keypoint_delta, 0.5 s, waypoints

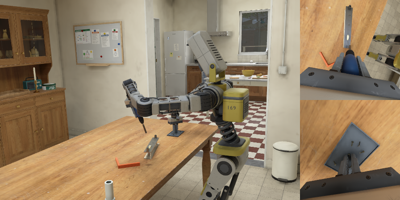R 179 706 2227, 0 100 0, -92 0 -39, 9. L -80 431 1723, 27 95 19, 92 -19 -36, 37. Base. Camera 1481, -1 19 98, 100 4 0

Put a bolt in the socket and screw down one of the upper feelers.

R500500500492500496508500504 L500499500491502504509498496 B500500500
